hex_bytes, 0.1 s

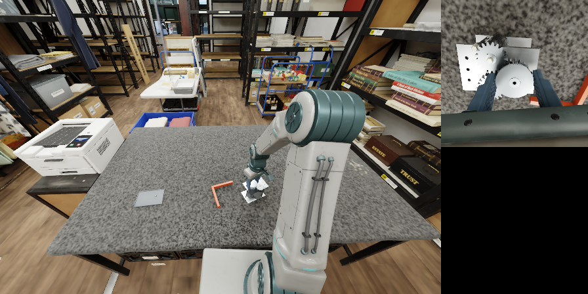R 166 638 449, 1 100 0, -84 0 -55, 49. Base. Camera 765, 0 66 75, 100 0 0

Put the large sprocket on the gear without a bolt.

80080080E800800800A64800800800
